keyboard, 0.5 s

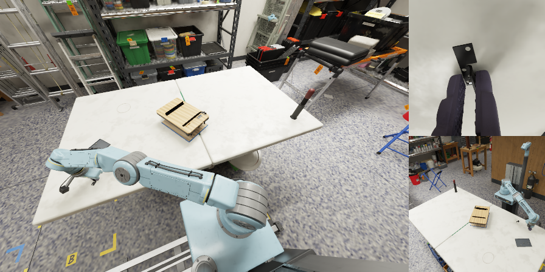R -576 690 270, 0 100 -1, -99 0 13, 12. Base. Camera 707, 0 78 62, 100 0 0

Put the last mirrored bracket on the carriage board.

> d1 x12
